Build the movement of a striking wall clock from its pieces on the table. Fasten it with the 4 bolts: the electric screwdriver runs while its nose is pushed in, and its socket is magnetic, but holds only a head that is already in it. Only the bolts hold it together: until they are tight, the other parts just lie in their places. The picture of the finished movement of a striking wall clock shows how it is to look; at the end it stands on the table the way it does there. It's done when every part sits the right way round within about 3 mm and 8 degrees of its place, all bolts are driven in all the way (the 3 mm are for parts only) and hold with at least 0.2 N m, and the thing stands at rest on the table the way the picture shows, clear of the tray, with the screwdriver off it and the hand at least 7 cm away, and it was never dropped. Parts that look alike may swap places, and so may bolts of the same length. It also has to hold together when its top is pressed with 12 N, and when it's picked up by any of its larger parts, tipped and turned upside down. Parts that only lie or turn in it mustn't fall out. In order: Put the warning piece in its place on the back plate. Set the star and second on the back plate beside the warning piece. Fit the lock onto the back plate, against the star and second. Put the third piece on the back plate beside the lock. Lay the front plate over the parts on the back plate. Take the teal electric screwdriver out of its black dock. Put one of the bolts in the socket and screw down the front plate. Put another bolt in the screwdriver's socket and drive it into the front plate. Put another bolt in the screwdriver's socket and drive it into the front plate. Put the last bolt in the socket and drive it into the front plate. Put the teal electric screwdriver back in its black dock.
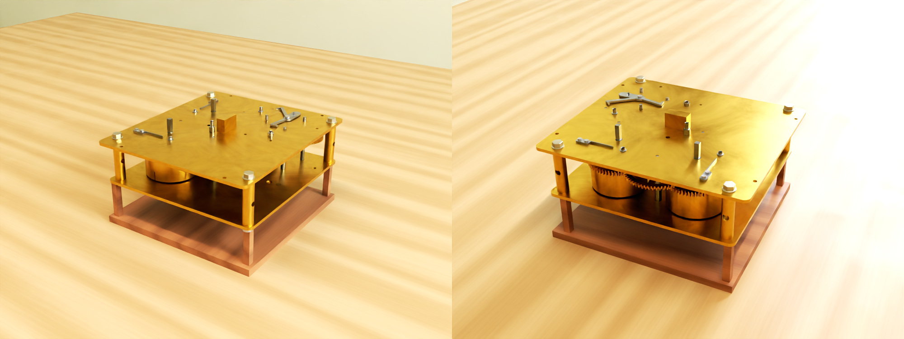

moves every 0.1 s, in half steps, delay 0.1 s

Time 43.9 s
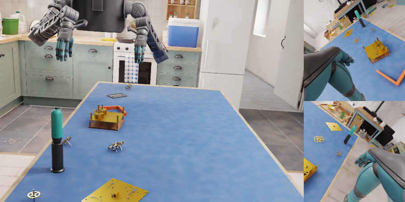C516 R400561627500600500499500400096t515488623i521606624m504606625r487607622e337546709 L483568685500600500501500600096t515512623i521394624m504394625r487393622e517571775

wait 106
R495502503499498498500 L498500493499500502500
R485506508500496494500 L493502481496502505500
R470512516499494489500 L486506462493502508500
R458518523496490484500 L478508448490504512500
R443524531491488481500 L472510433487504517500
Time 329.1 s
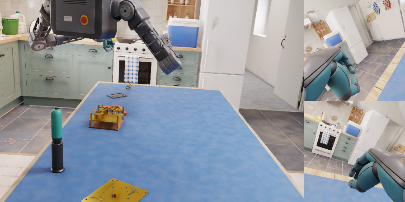C516 R526576773495591542536463585006t515536624i523558625m506558625r490540566e522563643 L438576824538591517445537425001t517465606i518441608m506456574r490460566e327559766

B544527414
B543529414
B540531415
B537533416
B533534419
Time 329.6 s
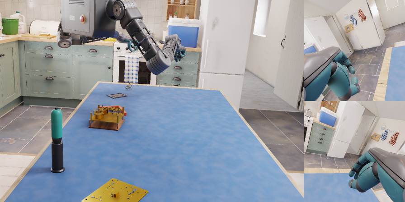C516 R548576762507591541559463572006t515536624i523558625m506558625r490540566e510563639 L478576835541591506426537444001t517465606i518441608m506456574r490460566e351559806

B529534422
B525533426
B522532430
B518530436
B515528441
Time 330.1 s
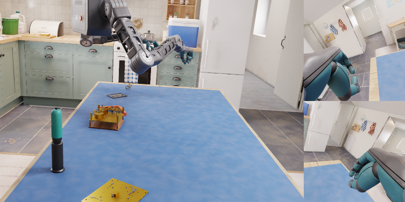C516 R560576745518591538577463553006t515536624i523558625m506558625r490540566e488563637 L512576835541591494413537467001t517465606i518441608m506456574r490460566e383559843

B512524448
B509521455
B507518462
B505514469
B503510477
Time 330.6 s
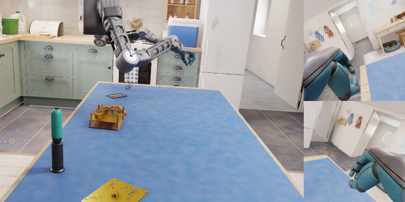C516 R561576732524591534585463538006t515536624i523558625m506558625r490540566e471563639 L531576829539591487409537483001t517465606i518441608m506456574r490460566e405559860

B502507486
B501503494
hold
hold
hold
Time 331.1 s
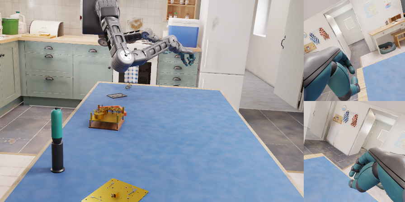C516 R560576728526591533587463534006t515536624i523558625m506558625r490540566e466563640 L535576827539591485408537488001t517465606i518441608m506456574r490460566e410559864

hold
hold
hold
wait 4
Lt500506500i499495500
hold
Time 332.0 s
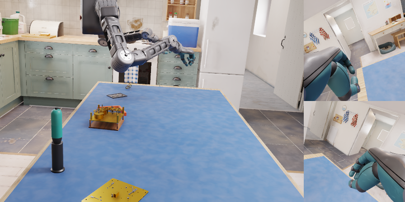C516 R560576728526591533587463534006t515536624i523558625m506558625r490540566e466563640 L535576827539591485408537488001t517465606i518441608m506456574r490460566e410559864

hold
Li500498500
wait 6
Li500500501
Lt500504506i499494508m500500507r500501502
Lt500517516i498480516m499494526r500501518
Lt500531517i500468515m498469545r498485543
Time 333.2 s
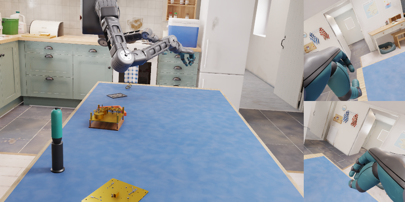C516 R560576728526591533587463534006t515536624i523558625m506558625r490540566e466563640 L535576827539591485408537488014t518473610i517432613m506457578r490460567e410559864

Lt498534510i503468507m498445542r498453553
Lt499525502i502480500m499449524r497440537
Lt498513499i504491499m500470507r500452513
Lm500485500r500475500
Lm500492500r500487498
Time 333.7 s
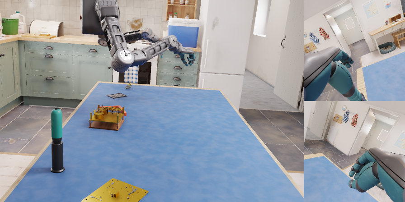C516 R560576728526591533587463534006t515536624i523558625m506558625r490540566e466563640 L535576827539591485408537488096t515512623i521394624m504399626r488400623e410559864

hold
Lr500497499
Li501500500r500510501
Li502500500m501500500r500536496
Lm502500500r502560471
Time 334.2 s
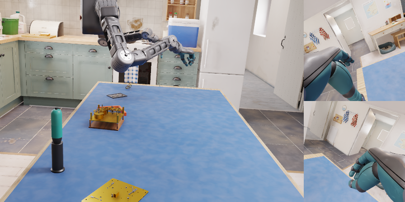C516 R560576728526591533587463534006t515536624i523558625m506558625r490540566e466563640 L535576827539591485408537488096t515512623i522394624m504394626r487400623e410559864

Lr503553447
Li501500500r504528450
Lr501506472
hold
Lr500500498
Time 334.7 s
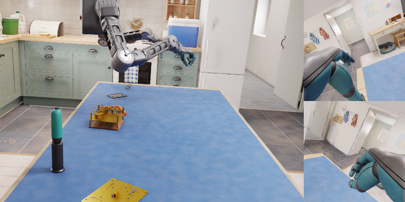C516 R560576728526591533587463534006t515536624i523558625m506558625r490540566e466563640 L535576827539591485408537488096t515512623i524394624m506394626r490460567e410559864

Lt500490501i500508501m500506499r500500499
Lt500484501i500516501m500512500
Lt500485501m500512500
Lt500488500i500512500m500513500
Lt500487500i500512500m500512500
Lt500486500i500513500m500512500
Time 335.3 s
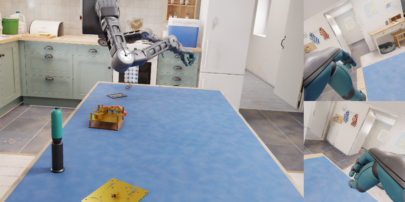C516 R560576728526591533587463534006t515536624i523558625m506558625r490540566e466563640 L535576827539591485408537488071t515495624i524411625m506408625r490460566e410559864

Lt500487500i500512500m501512500
Lt500490500i500512500m501512500
Lt500491500i500512500m500512500
Lt500491500i500512500m500512500
Lt500490500i500505500m500512500
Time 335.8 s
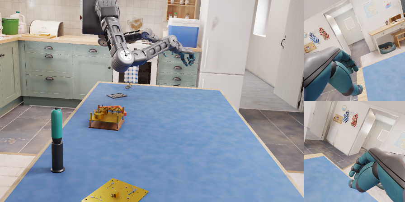C516 R560576728526591533587463534006t515536624i523558625m506558625r490540566e466563640 L535576827539591485408537488034t515478625i524430625m507427625r490460566e410559864

Lt500491500i500506500m500505500
Lt500496500m500505500
Lt500500499i500502500m500502500
Lt500494498i499504499m500506499r500500499
Lt501487496i499507498m499508497r500500497
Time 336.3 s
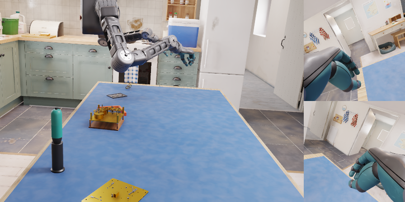C516 R560576728526591533587463534006t515536624i523558625m506558625r490540566e466563640 L535576827539591485408537488014t515468624i524439626m506438626r490460566e410559864

Lt501483494i499509497m499509496
Lt501488496i499506498r500500497
Lt499509503i501495501m501495502r500500502
Lt499511504i501494502r500500503
hold
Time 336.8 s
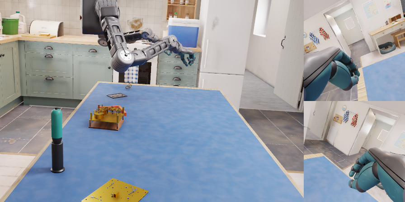C516 R560576728526591533587463534006t515536624i523558625m506558625r490540566e466563640 L535576827539591485408537488000t516456621i523445624m506446622r490460563e410559864

Li500498501m500498501
hold
hold
L497506495499502502500
L495514488500504506500
L489526480503510511500
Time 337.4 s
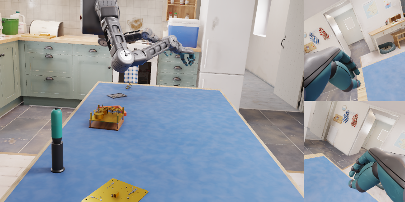C516 R560576728526591533587463534006t515536624i523558625m506558625r490540566e466563640 L535577826538591484408537488011t515466624i524440626m506440625r490460566e410559864

L482538470503514518500
L474550461504518522500
L466560452503522526500
L461562455504526528500
L458560460504526528500
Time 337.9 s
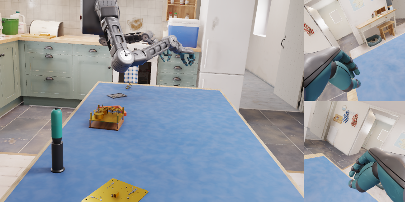C516 R560576728526591533587463534006t515536624i523558625m506558625r490540566e466563640 L529588817520596483402521502011t515466624i524440626m506440625r490460566e413558865

L452558465504524528500
L448556466504524528500
L446554469504526528500
L445552473502526528500
L440548476502526528500
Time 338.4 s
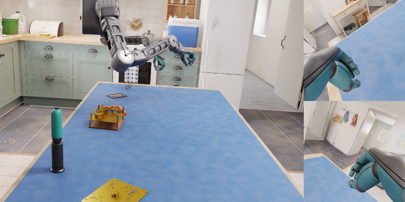C516 R560576728526591533587463534006t515536624i523558625m506558625r490540566e466563640 L513605807489598486404493527011t515466624i524440626m506440625r490460566e416557865

L437546481502526528500
L435542487502526528500
L434538491502524528500
L433534495502524530500
L432532497500524529500
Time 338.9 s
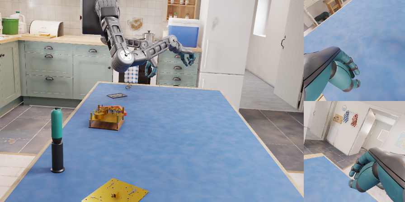C516 R560576728526591533587463534006t515536624i523558625m506558625r490540566e466563640 L497615804465593493416472546011t515466624i524440626m506440625r490460566e417556865

L435528500498522527500
L439524501499520523500
L454516501499516518500
L471510500500510513500
L485506500500506506500
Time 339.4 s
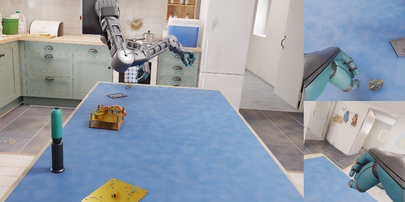C516 R560576728526591533587463534006t515536624i523558625m506558625r490540566e466563640 L480621804444583501434455561011t515466624i524440626m506440625r490460566e416556865

hold
L498500499499500502500
hold
hold
hold
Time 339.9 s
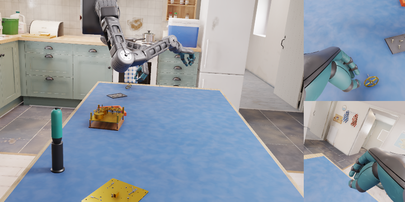C516 R560576728526591533587463534006t515536624i523558625m506558625r490540566e466563640 L478622804442581502437453562011t515466624i524440626m506440625r490460566e417556865

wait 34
L498502499
L496504499
L491510495498498501500
L486514490497496503500
L483518489497494503500
L483522489497494503500
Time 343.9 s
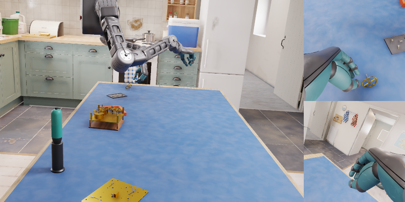C516 R560576728526591533587463534006t515536624i523558625m506558625r490540566e466563640 L476624802441581500437453562011t515466624i524440626m506440625r490460566e416557865

L482522490497496503500
L484520491497498503500
L487518496
L488516498
L489514501
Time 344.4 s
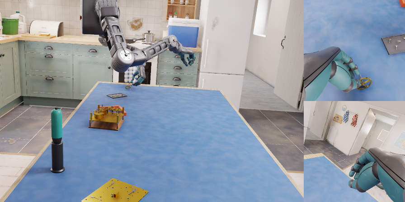C516 R560576728526591533587463534006t515536624i523558625m506558625r490540566e466563640 L472629800439579496436453561011t515466624i524440626m506440625r490460566e413558864

L492510500
L494508498
L497506497
hold
L498502499
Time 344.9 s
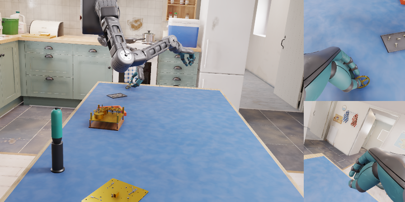C516 R560576728526591533587463534006t515536624i523558625m506558625r490540566e466563640 L470632800439579496436453561011t515466624i524440626m506440625r490460566e412559864

hold
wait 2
Lt500499500i500502500m500501500
Lt500495500i500506500m500505500
hold
Li500506500m500505500
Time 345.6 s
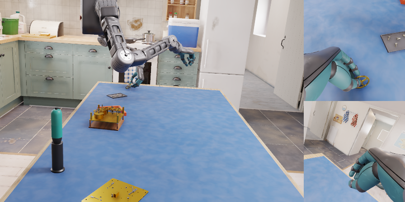C516 R560576728526591533587463534006t515536624i523558625m506558625r490540566e466563640 L470632800439579496436453561003t515463624i524444626m506444625r490460566e412559864

Lt500499500i500505499m500505500
Li500501500m500501500
Lt501495498i499502499m500501499r500500499
Lt501490497i499503499m500502498r500500497
Lt501489496i499505498m499504498
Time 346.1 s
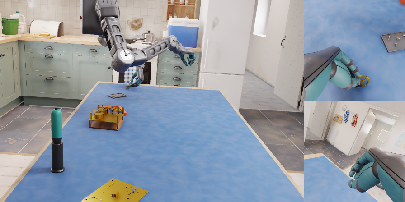C516 R560576728526591533587463534006t515536624i523558625m506558625r490540566e466563640 L470632800439579496436453561000t515461624i524447626m507446625r490460565e412559864

Lm499504498r500500497
Li499506498m499505498r500500497
hold
Lt501494498i499504498m500503498
Lt500498500i500501500m500501500r500500501
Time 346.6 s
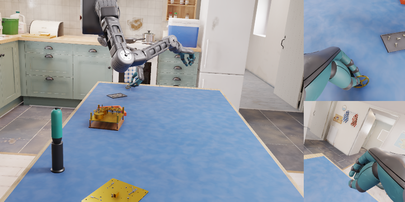C516 R560576728526591533587463534006t515536624i523558625m506558625r490540566e466563640 L470632800439579496436453561000t515460624i524448625m506447625r490460561e412559864

Lt500501500i500498500m500498500r500500502
Lt500503500i500496500m500496500
Lt500504500i500495500m500495500
Lt500503500
Li500496500r500500501
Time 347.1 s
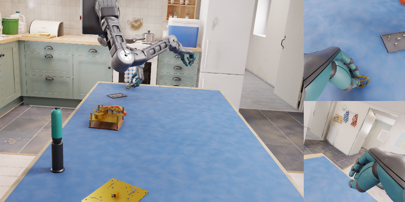C516 R560576728526591533587463534006t515536624i523558625m506558625r490540566e466563640 L470632800439579496436453561006t515464624i524443626m506442625r490460563e412559864

Lt500501500m500499500r500500502
Lr500500503
Lt500501500
hold
hold
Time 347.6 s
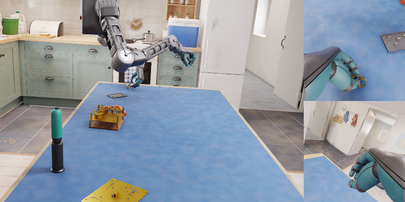C516 R560576728526591533587463534006t515536624i523558625m506558625r490540566e466563640 L470632800439579496436453561010t515466624i524440625m506441625r490460566e412559864

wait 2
L500498500t500501500
hold
L502498501
L502498501
hold
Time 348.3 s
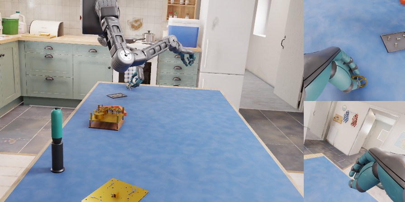C516 R560576728526591533587463534006t515536624i523558625m506558625r490540566e466563640 L470632800439579497436453561011t515466624i524440625m506441625r490460566e412559864

hold
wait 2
Lt500496500i500505500m500505500
hold
Li499506500
Lt500496500i499506500m500505500
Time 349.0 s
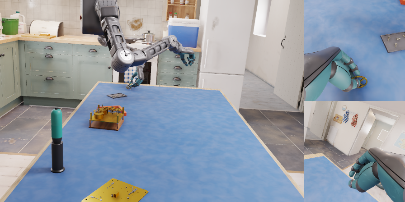C516 R560576728526591533587463534006t515536624i523558625m506558625r490540566e466563640 L470631800439579496436453561005t515464624i524444626m506444625r490460566e412559864

hold
Lt500497500
Lt501497499i500503499m500501499
Lt501493497i499504498m500502498r500500498
Lt502489496i499506498m500504497r500500497
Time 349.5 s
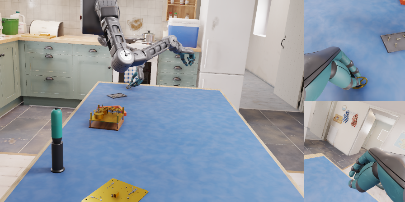C516 R560576728526591533587463534006t515536624i523558625m506558625r490540566e466563640 L470631800439579496436453561000t515462624i524449626m506447626r490460566e412559864

Lt501489496
Lm500505498r500500497
Lr500500497
hold
Lr500500497
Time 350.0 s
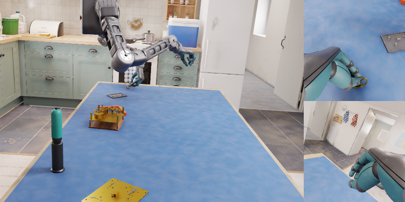C516 R560576728526591533587463534006t515536624i523558625m506558625r490540566e466563640 L470631800439579496436453561000t515461624i524449626m507448625r490460561e412559864

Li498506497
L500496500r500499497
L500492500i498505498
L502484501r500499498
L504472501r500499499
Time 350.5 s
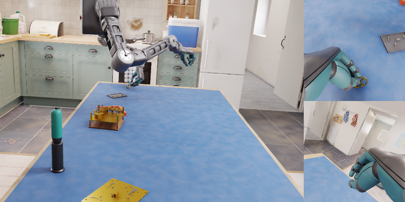C516 R560576728526591533587463534006t515536624i523558625m506558625r490540566e466563640 L470631800439579497436453561000t515461624i524449625m507448625r490459557e412558864

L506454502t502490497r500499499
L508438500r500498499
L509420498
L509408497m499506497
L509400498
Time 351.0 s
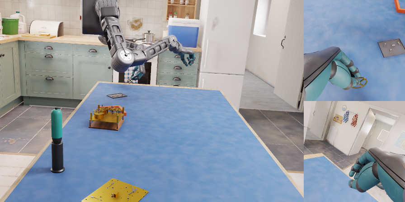C516 R560576728526591533587463534006t515536624i523558625m506558625r490540566e466563640 L471617800439579496436453561000t515461624i524449626m507448625r490457556e413555867

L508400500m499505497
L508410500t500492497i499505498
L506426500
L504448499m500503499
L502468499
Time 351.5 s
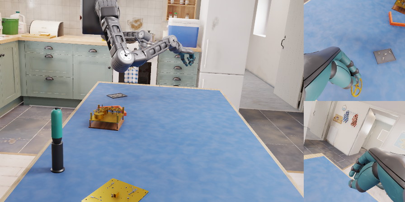C516 R560576728526591533587463534006t515536624i523558625m506558625r490540566e466563640 L473593799439579497436453561000t516458623i524451625m506450624r490456556e416549871

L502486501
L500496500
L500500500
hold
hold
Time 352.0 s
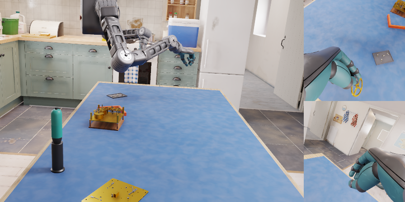C516 R560576728526591533587463534006t515536624i523558625m506558625r490540566e466563640 L474589800439579497436453561000t516458623i524451625m506450625r490456556e418549871

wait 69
L500506500
L499514502
L499528502
L499538502
L500548500
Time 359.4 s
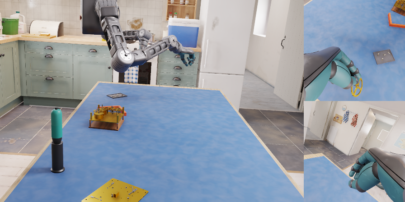C516 R560576728526591533587463534006t515536624i523558625m506558625r490540566e466563640 L474593800439579497436453561000t516458623i524451625m506450624r490456556e417549871

L500554500
L499558502
L499558502
L500558500
L498560499
